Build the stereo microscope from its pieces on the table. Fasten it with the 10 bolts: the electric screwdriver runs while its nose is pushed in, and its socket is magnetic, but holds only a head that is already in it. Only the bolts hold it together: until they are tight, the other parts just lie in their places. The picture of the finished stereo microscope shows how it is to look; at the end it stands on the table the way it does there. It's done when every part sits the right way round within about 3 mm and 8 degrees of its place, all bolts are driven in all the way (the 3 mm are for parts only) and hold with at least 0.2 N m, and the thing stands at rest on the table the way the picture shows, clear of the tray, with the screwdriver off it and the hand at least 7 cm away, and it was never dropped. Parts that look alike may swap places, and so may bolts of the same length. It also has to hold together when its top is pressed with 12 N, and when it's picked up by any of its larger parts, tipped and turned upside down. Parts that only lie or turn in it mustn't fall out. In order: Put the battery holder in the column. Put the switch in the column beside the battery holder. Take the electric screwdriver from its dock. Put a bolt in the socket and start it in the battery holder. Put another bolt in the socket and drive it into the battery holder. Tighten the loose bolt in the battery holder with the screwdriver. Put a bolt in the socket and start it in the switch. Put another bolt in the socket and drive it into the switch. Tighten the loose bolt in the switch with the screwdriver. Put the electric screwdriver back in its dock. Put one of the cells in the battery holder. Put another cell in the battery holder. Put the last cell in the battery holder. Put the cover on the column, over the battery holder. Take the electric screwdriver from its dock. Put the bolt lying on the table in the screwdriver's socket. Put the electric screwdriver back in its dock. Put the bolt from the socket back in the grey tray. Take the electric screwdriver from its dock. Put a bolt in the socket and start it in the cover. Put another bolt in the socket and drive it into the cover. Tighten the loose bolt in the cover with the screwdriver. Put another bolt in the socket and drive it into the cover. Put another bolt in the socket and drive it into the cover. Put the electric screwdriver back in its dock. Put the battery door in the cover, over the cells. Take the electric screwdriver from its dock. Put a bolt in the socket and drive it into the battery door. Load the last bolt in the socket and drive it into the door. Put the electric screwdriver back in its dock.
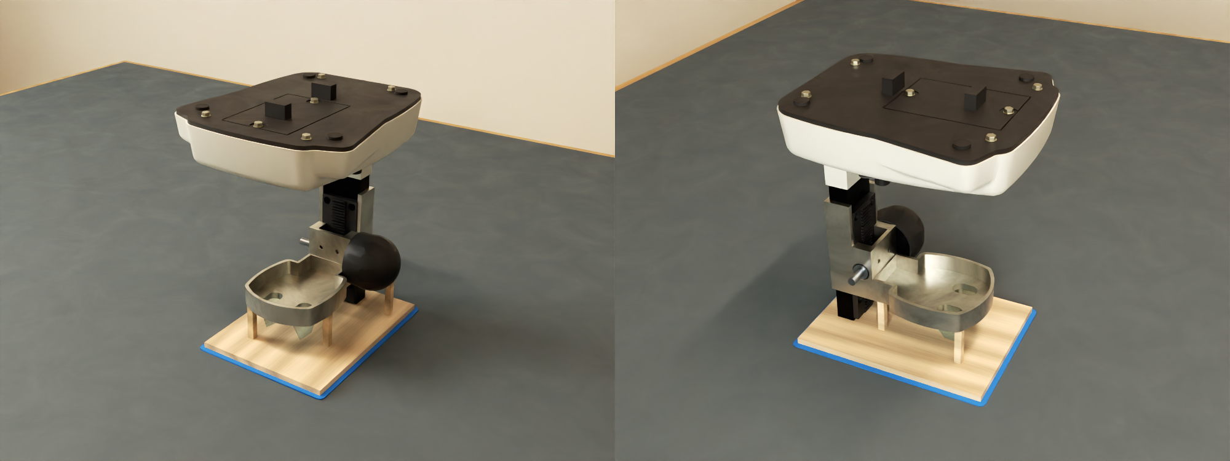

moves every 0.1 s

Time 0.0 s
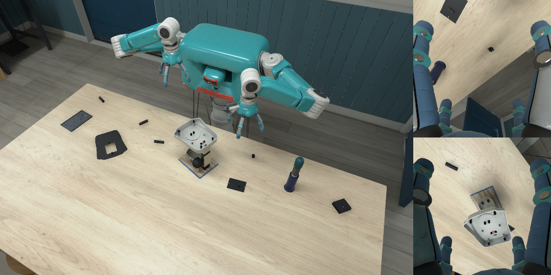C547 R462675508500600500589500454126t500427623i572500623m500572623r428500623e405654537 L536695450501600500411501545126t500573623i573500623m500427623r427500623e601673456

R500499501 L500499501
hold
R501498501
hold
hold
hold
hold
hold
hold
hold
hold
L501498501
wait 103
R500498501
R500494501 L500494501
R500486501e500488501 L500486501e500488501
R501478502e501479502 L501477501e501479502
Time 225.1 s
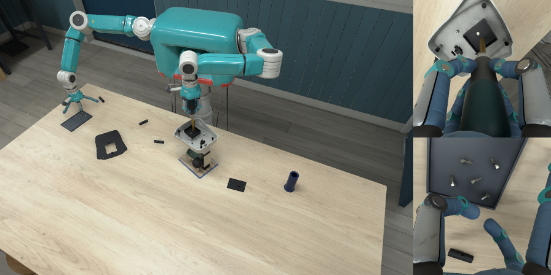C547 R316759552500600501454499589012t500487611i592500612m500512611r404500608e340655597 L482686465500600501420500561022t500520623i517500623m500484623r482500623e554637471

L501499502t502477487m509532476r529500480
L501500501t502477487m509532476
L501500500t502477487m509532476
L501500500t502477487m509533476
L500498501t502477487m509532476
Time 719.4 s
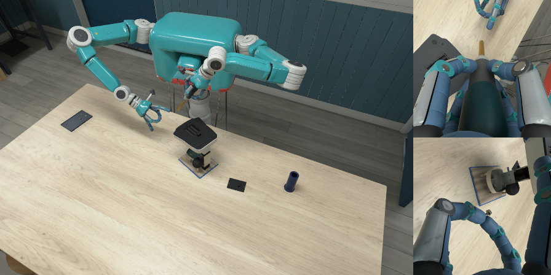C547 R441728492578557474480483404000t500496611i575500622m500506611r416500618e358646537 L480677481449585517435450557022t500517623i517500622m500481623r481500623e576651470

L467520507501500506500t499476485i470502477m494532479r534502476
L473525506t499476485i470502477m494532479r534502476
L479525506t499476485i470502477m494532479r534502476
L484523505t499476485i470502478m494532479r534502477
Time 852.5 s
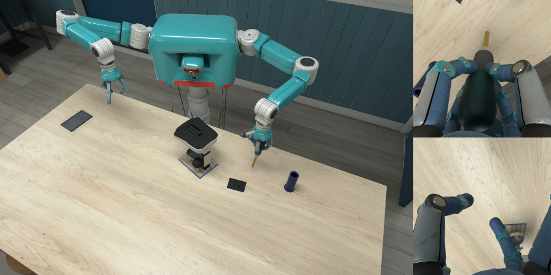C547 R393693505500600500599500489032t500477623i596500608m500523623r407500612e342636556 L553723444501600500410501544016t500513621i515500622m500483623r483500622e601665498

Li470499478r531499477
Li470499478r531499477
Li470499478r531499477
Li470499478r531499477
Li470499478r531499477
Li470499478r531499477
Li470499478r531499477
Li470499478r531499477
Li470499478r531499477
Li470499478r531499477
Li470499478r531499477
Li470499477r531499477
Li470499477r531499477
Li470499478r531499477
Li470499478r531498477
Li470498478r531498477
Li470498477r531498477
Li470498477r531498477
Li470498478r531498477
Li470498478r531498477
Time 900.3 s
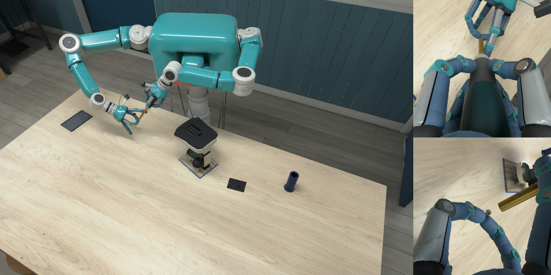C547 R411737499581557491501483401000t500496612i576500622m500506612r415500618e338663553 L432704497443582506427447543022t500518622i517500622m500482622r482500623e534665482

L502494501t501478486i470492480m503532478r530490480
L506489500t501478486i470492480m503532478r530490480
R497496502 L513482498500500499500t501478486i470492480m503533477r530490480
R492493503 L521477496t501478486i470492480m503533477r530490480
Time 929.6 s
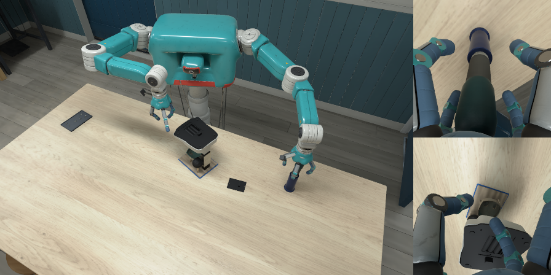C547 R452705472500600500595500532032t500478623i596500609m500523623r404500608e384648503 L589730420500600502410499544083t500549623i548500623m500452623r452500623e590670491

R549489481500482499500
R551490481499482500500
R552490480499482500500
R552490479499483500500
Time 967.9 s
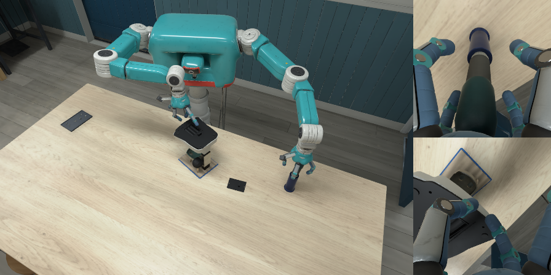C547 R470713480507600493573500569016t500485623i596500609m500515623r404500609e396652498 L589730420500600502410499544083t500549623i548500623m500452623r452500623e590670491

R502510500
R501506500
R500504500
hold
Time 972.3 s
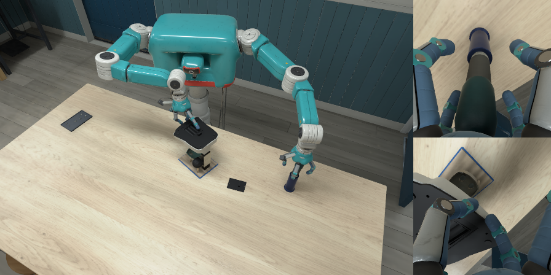C547 R471716479507599493573500569016t500485623i596500609m500515623r404500609e397654498 L589730420500600502410499544083t500549623i548500623m500452623r452500623e590670491

hold
R500498500
hold
R501498500
hold
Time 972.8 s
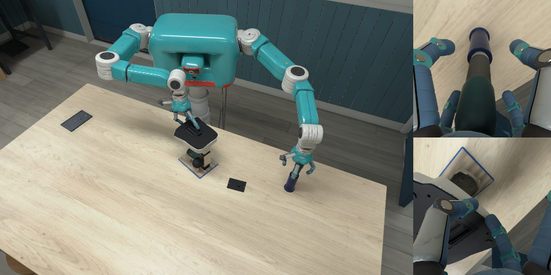C547 R471716478507599493573500569016t500485623i596500609m500515623r404500609e397654498 L589730420500600502410499544083t500549623i548500623m500452623r452500623e590670491

hold
R501499500
hold
hold
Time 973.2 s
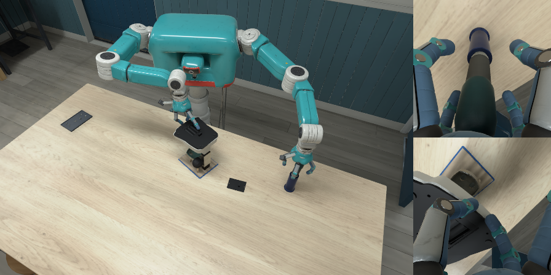C547 R471716478507599493573500569016t500485623i596500609m500515623r404500609e397654498 L589729420500600502410499544083t500549623i548500623m500452623r452500623e590670491

hold
R500499500
hold
hold
hold
Rm500501501
hold
Rt500499501
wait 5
Rm500500499
hold
hold
hold
Rt500498500
hold
hold
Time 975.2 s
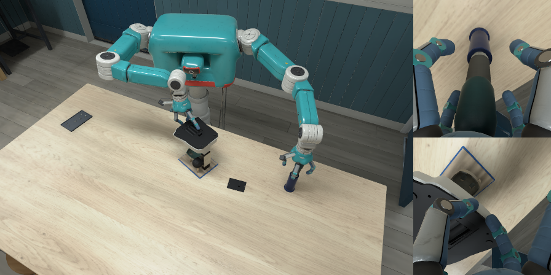C547 R471716478507599493573500569018t500484623i596500609m500515623r404500609e397654498 L589730420500600502410499544083t500549623i548500623m500452623r452500623e590670491

R500498501m500500501
Rt500501500m500498500
Rt500505498i498500502m500493497r503500502
Rt500508497i495500504m500490495r505500504
Rt500505498m500494497r505500504
Rt500501500i495500504m500499500r505500504
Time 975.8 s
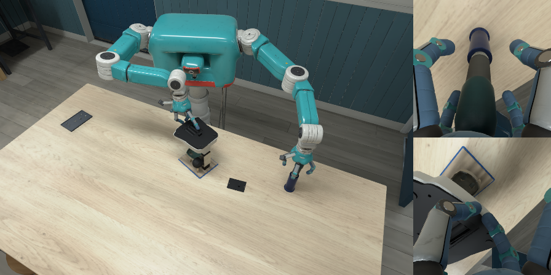C547 R471716478507599493573500569006t500490621i593500611m500509620r407500611e397654498 L589730420500600502410499544083t500549623i548500623m500452623r452500623e590670491

Rt500494503i504500496m500507504r496500497
hold
hold
Ri503500498m500504501
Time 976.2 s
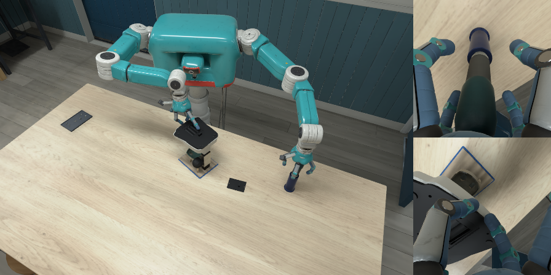C547 R471716478507599493573500569015t500485623i595500609m500514623r404500609e397654498 L589729420500600502410499544083t500549623i548500623m500452623r452500623e590670491

Ri501500500m500502500
Rm500501500
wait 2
Rt500500499
R499499502
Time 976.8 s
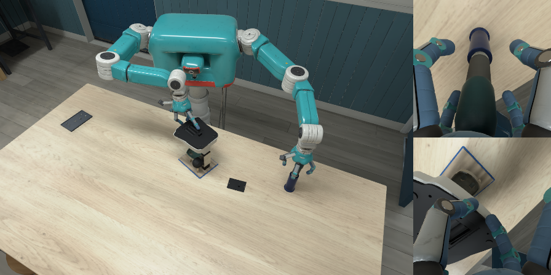C547 R471716478507599493573500569017t500485623i596500609m500515623r404500609e397654498 L589730420500600502410499544083t500549623i548500623m500452623r452500623e590670491

R498498503
R498492503i500500499
R499485503500499500500t500500501
R503481502500495501500i501500499
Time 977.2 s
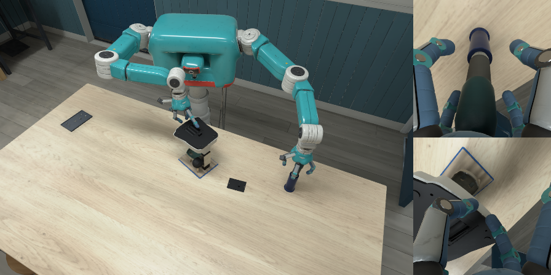C547 R470713479507599493572500569017t500485623i594500610m500515623r404500609e396653498 L589730420500600502410499544083t500549623i548500623m500452623r452500623e590670491

R509480501499489502500t500496500i503500497m500504500
R520485497498475504500t500493500i503500497m500507500
R531492494499461507500t500497500i503500497m500503500
R538496493499454508500t500491500i502500498m500509500
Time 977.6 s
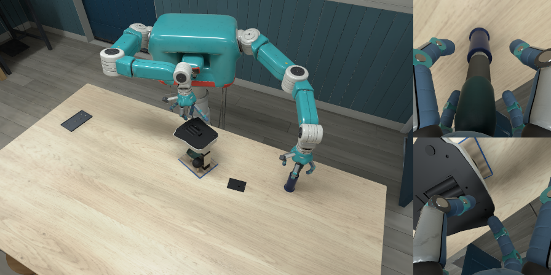C547 R478707477503600493544504590026t500480623i594500611m500520623r404500609e406650497 L589729420500600502410499544083t500549623i548500623m500452623r452500623e590670491

R540498492499452508500t500497500m500503500
R539499492500451508500t500489500m500511500
R539500492501451508500t500498500i502500498m500503500
R535502493502456507500t500491500m500510500
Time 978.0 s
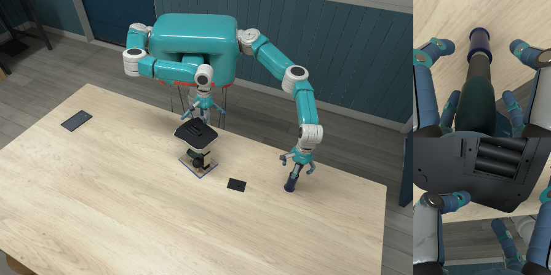C547 R495707473496600494473504596042t500472623i594500611m500527623r404500609e428651498 L589730420500600502410499544083t500549623i548500623m500452623r452500623e590670491

R527502495502465506500t500491500m500510500
R514501498500481503500i502500498
hold
R499499501500499500500i502500498
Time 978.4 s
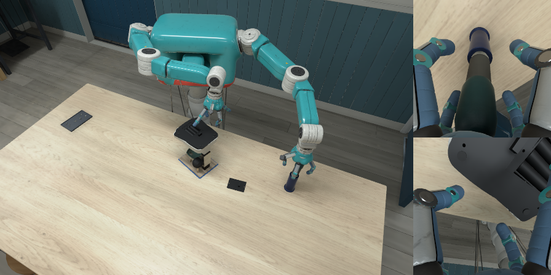C547 R503708472492599494443501582059t500463623i593500612m500536623r404500609e439652500 L589730420500600502410499544083t500549623i548500623m500452623r452500623e590670491

Ri502500498
hold
Ri502500498
Ri504500496
Ri505500496
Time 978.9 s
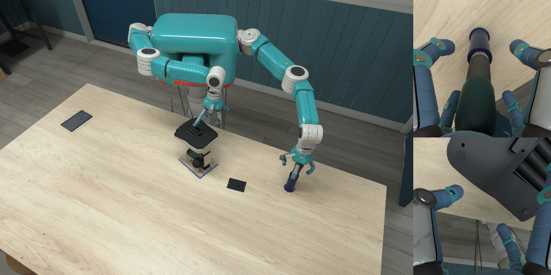C547 R502709472492600494443500582061t500463623i591500613m500537623r404500609e439652500 L589730420500600502410499544083t500549623i548500623m500452623r452500623e590670491

hold
hold
hold
hold
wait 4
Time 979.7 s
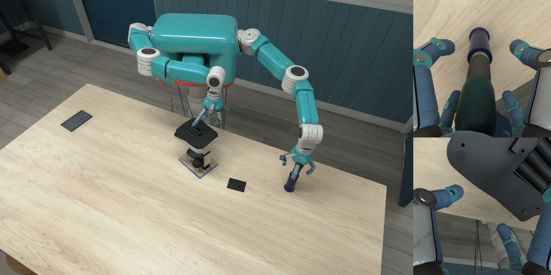C547 R502709472492600494443500582061t500463623i596500609m500537623r404500609e439652500 L589730420500600502410499544083t500549623i548500623m500452623r452500623e590670491

hold
hold
hold
hold
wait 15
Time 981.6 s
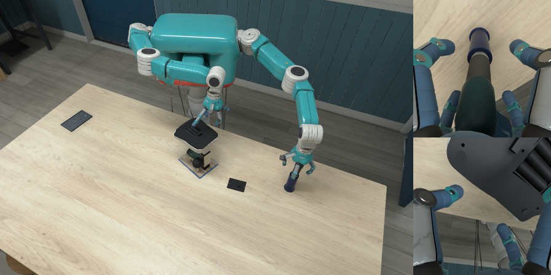C547 R502709472492600494443500582061t500463623i596500609m500537623r404500609e439652500 L589730420500600502410499544083t500549623i548500623m500452623r452500623e590670491

hold
hold
hold
hold
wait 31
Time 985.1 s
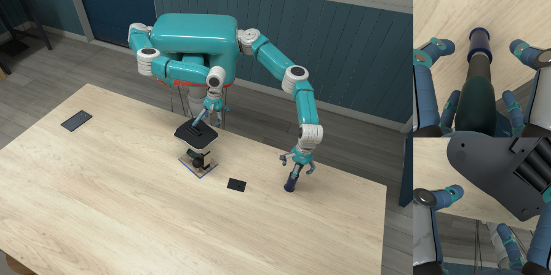C547 R502709472492600494443500582061t500463623i596500609m500537623r404500609e439652500 L589730420500600502410499544083t500549623i548500623m500452623r452500623e590670491

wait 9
R500502500500499499500
R500506499501498498500
R500509499502497497500
R500509499502497497500
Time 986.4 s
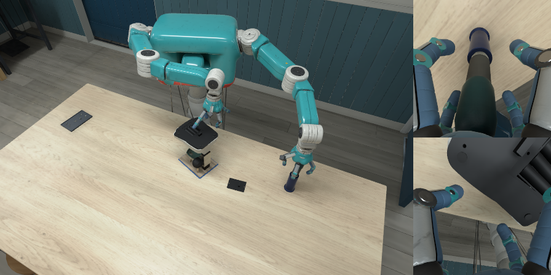C547 R502711471495600496441500580061t500463623i596500609m500537623r404500609e438654499 L589730420500600502410499544083t500549623i548500623m500452623r452500623e590670491

R500508500502498498500
R500507501
R500505501
R500504500
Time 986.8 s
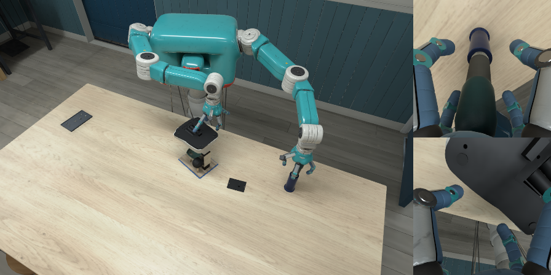C547 R502715471497600497439500579061t500463623i596500609m500537623r404500609e437656499 L589730420500600502410499544083t500549623i548500623m500452623r452500623e590670491

R500502500
R500500501
hold
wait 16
R499499500
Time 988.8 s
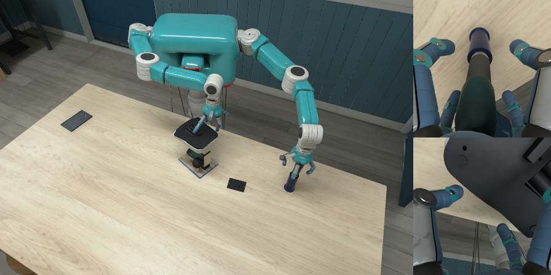C547 R502716471497600497439500579061t500463623i596500609m500537623r404500609e437657499 L589730420500600502410499544083t500549623i548500623m500452623r452500623e590670491

R498499500
R498499500
R499499500
hold
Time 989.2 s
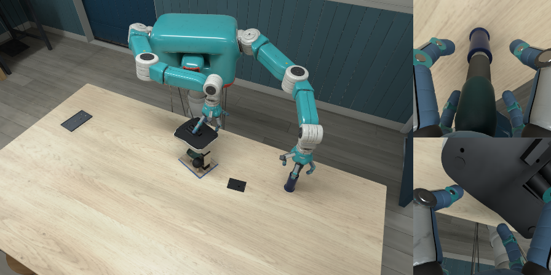C547 R502716471497600497439500579061t500463623i596500609m500537623r404500609e436657499 L589730420500600502410499544083t500549623i548500623m500452623r452500623e590670491

R500498500
R500498500
hold
R499499501
